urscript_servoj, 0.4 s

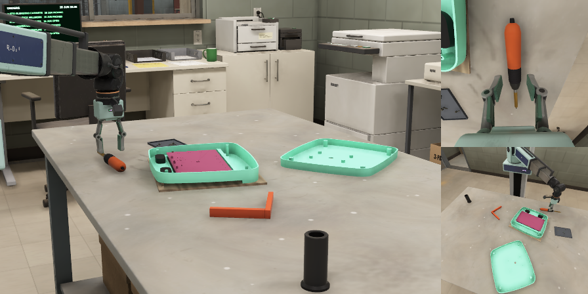R joints -49 80 109 109 -1 -79 -45, 490 498 55, 0 1 -100, -100 -6 0, 48. Torso joints 675. Base. Camera 56 -1239 473, 40 89 -23, 91 -41 -1
servoj([-0.8507, 1.3890, 0.109, 0.109, -0.0093, -1.3815, -0.7794])
rq_move(128)
set_torso([0.675])
set_base([0.000, 0.000, 0.0000])

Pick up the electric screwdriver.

servoj([-0.8485, 1.3893, 0.110, 0.110, -0.0124, -1.3901, -0.7795])
set_base([0.000, 0.000, 0.0003])
